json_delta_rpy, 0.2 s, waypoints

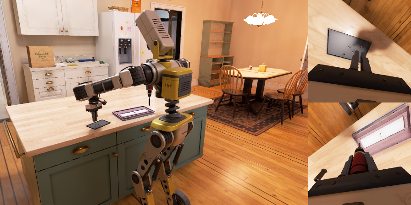R 373 -271 211, 0 0 -100, 50 87 0, 35. L 455 219 57, 0 0 -100, -16 99 0, 7. Base. Camera -730 1027 620, 60 -74 -30, -77 -63 2

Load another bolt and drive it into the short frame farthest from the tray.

{"right": {"position": {"x": -0.8, "y": 0.6, "z": -7.0}, "grip": 0.00}, "left": {"position": {"x": -0.1, "y": 0.1, "z": -3.0}, "rotation": {"roll": -0.3, "pitch": -0.4, "yaw": -4.0}, "grip": 0.08}}
